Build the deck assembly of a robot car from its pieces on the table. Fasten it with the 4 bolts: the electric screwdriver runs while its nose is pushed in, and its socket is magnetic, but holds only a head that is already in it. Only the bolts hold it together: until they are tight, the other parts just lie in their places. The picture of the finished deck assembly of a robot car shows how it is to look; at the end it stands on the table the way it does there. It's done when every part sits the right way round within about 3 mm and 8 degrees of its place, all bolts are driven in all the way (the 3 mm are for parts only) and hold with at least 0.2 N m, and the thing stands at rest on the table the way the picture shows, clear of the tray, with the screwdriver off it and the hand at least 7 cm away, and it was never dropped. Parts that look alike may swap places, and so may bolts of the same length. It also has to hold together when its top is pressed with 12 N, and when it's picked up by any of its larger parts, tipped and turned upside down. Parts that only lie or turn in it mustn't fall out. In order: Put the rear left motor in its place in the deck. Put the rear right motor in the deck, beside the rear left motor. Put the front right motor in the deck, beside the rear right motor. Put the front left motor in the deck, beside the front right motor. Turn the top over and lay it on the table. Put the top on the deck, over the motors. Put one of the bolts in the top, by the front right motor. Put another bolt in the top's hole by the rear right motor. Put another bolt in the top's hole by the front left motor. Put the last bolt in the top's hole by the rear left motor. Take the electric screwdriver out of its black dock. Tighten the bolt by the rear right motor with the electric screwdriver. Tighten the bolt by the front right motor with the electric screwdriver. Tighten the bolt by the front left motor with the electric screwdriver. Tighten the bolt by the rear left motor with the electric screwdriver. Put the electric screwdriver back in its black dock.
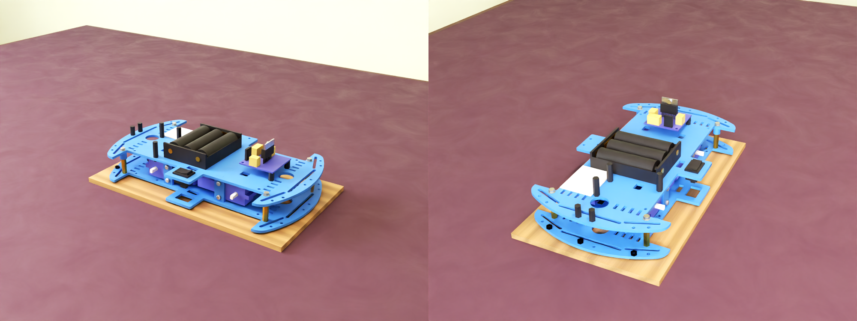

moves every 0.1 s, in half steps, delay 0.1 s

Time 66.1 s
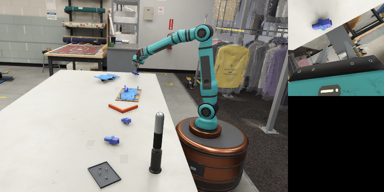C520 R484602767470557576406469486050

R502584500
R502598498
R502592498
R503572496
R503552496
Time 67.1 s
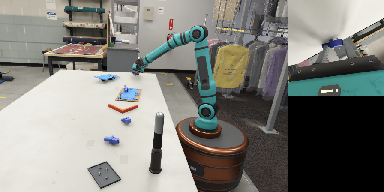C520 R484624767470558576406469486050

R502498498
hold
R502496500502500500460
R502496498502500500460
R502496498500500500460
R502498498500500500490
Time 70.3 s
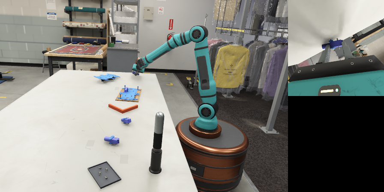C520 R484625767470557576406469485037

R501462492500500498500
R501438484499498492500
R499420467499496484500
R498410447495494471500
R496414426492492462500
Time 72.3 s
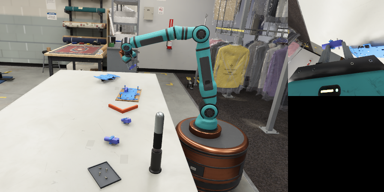C520 R478595694516585551427545448037

R489502366472480464500
R488504365472480465500
R488506364471480466500
R489508365469480466500
R491510365467480467500
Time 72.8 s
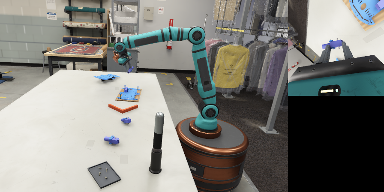C520 R476596667531587538449549430037

R492514368467480469500
R492518368467480471500
R490520370466480473500
R491522375466480471500
R490526378464480473500
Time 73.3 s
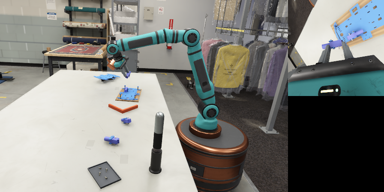C520 R473599641544586524470539413037

R490532383462482474500
R490538389461482477500
R492548397463482479500
R492562408464484482500
R494568426470488486500
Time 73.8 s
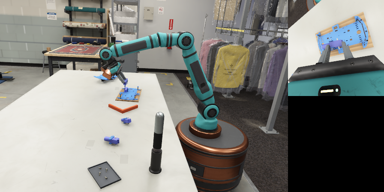C520 R471607618556582509489519402037

R495568452481494490500
R498558474
R501542488
R502528496
R502518500
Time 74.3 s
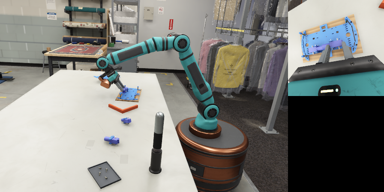C520 R471619609561580503493509401037

R502512502
hold
hold
hold
R500498500
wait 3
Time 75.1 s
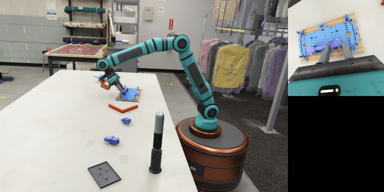C520 R471621609560580503493509401037

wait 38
R502500500
R502504500
R502506500
R502508500
R502506500
R502504500
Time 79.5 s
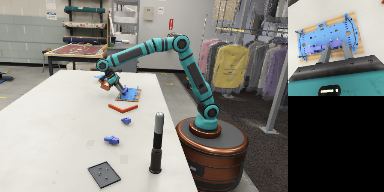C520 R471622609560580503493509401037

R502502500
hold
R504500500
R506500500
hold
R506500500
hold
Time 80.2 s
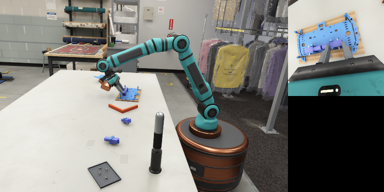C520 R471623609561580503493509401037

hold
R504500498
R504500496
R502500496496502500500
R502500498492502501500
R502498502488502501500
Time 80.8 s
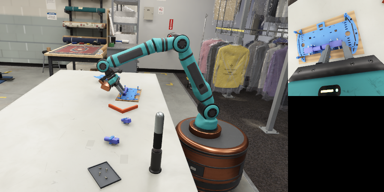C520 R471623609560580503493509401037

R502498504486500501500
R500498504488500501500
R500498506492500501500
R500498504494500500500
R500498504
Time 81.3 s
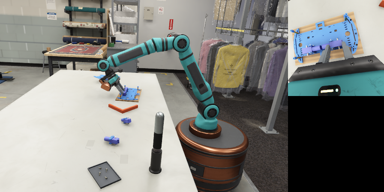C520 R471623609560580497493501400037

hold
hold
hold
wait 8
R500498502502500502515
R500498502502500502511
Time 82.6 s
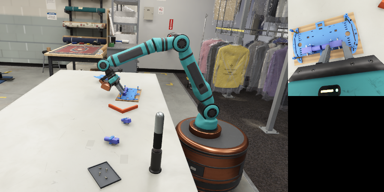C520 R471623609560580495493499400037

hold
hold
hold
hold
hold
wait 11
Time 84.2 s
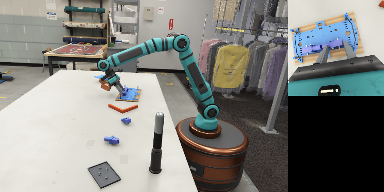C520 R471623610560580496493500400048

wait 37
R502488502
R502476502
R502454502500500504500
R500434500501500508500
R498420500501500518500
R496412500502500530500
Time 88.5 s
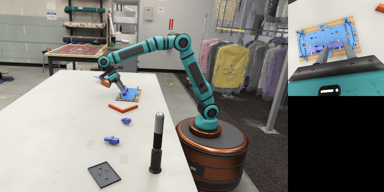C520 R471616610557582496493500400048

R494410500503500540500
R492410501501500546500
R492414501504500548500
R490418501504500548500
R490426499504500548500
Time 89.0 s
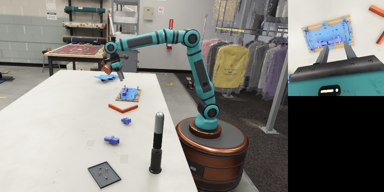C520 R469599610533594498493500400048

R490434499503500546500
R492452501503500542500
R492470501503500536500
R496490502502500524500
R498502502501500514500
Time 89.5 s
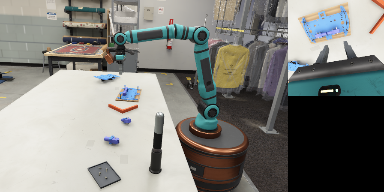C520 R467589610505600500493500400048

R500506502
R500504500
hold
R502498500
hold
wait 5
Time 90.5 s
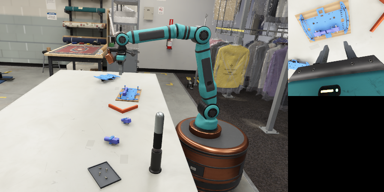C520 R466590610501600500493500400048

B501503500
B503510500
B506518500
B508526500
B510533500
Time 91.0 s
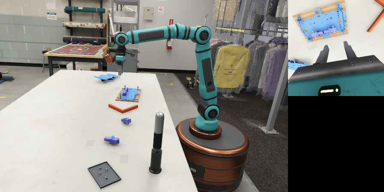C520 R465590605501600500493500400048

B513541500
B515547501
B516553501
B518558500
B519562500
